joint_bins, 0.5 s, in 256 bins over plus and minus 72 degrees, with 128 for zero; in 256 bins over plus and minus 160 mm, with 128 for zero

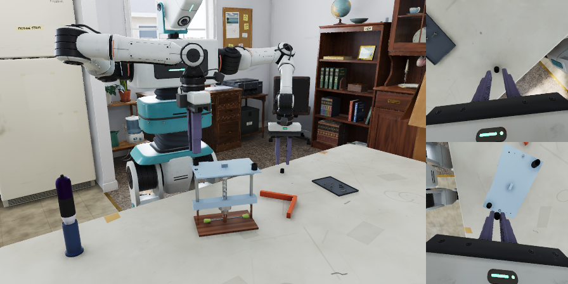R joints 105 26 -101 100 -76 84 -17, 432 -79 254, -2 0 -100, 100 -2 -2, 16. L joints 63 102 -105 132 -116 56 6, 212 412 52, 0 0 -100, -52 -85 1, 30. Torso joints 404. Base. Camera 1258 -416 542, -86 41 -29, 44 90 -2

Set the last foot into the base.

121 123 124 111 123 125 125 1 128 128 128 128 128 128 128 60 128 128 128 128
